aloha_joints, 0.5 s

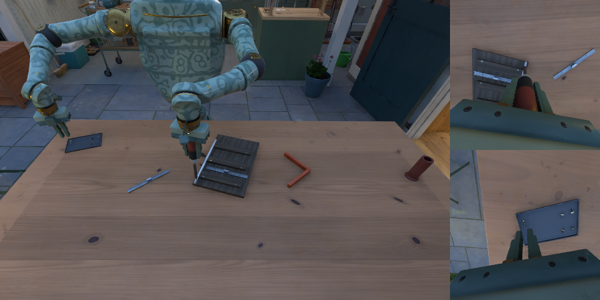R joints 25 84 -41 100 -123 79 153, 371 -507 59, 0 1 -100, -33 95 1, 11. L joints 87 15 -80 64 114 -112 -110, 589 95 166, 0 0 -100, -27 -96 0, 32. Torso joints 308. Base. Camera 1119 200 690, -72 0 -69, -1 100 1
[1.518, 0.255, -1.390, 1.121, 1.981, -1.955, -1.928, 0.29, 0.442, 1.463, -0.722, 1.744, -2.144, 1.386, 2.677, 0.10, 0.308, 0.000, 0.000, 0.000]

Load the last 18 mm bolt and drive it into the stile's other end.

[1.504, 0.254, -1.390, 1.119, 1.964, -1.942, -1.937, 0.20, 0.444, 1.461, -0.722, 1.743, -2.146, 1.388, 2.676, 0.09, 0.308, 0.000, 0.000, 0.000]
